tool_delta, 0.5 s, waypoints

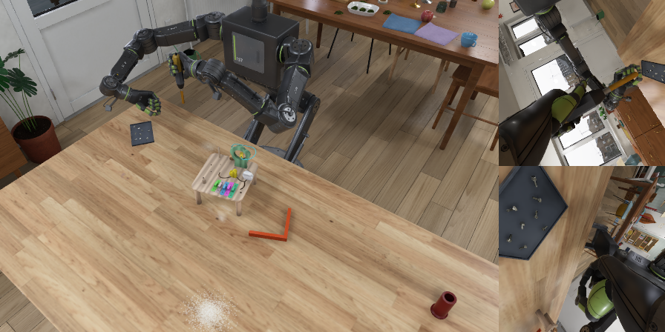R -400 1005 1294, 73 40 -56, 41 39 82, 0, tips 18 40 106, 19 53 107, 6 44 69, -10 41 62, -21 39 56. L -312 743 1186, -96 27 -3, 2 -3 -100, 0, tips 63 -97 79, 21 -41 84, 6 -30 66, -11 -30 63, -28 -40 70. Base. Camera 1890, -1 71 70, 100 2 0

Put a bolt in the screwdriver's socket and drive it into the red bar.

R469488519522477529500t500500499i500498499m500500500r500500500l500500500 L543451553512503509500t500501501i500501497m500500496r500499497l500499498 B500500500
